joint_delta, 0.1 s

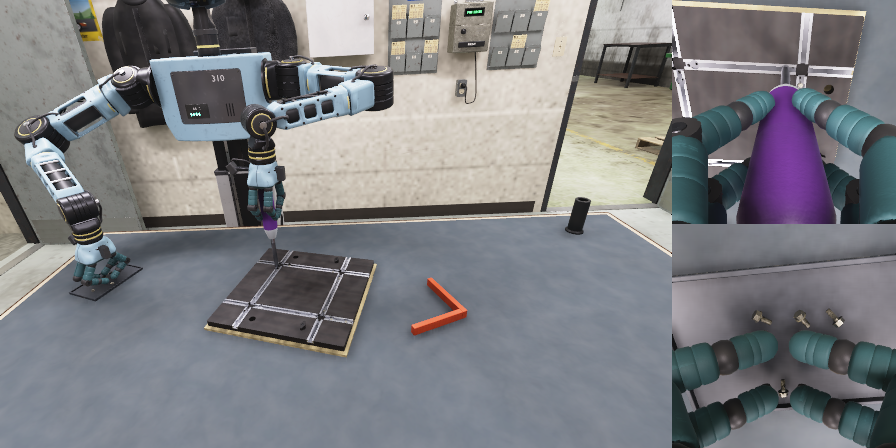R joints 51 58 -84 102 -118 71 73, 404 -274 5, -2 -5 -100, -91 41 0, 5, tips 19 -11 109, 19 10 109, -19 11 109, -19 -11 109. L joints 86 59 -95 123 84 -82 52, 394 188 182, 0 -3 -100, -98 22 0, 10, tips 21 12 129, 19 -13 130, -19 -7 128, -19 7 128. Torso joints 726. Base. Camera 1162 385 548, -89 -4 -46, -2 100 -5

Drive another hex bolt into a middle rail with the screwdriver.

R498493496489495492476501t500500500i500500500m500499500r500500500 L498499499499498501500490t498487494i500520490m500514493r500487493 B500500500
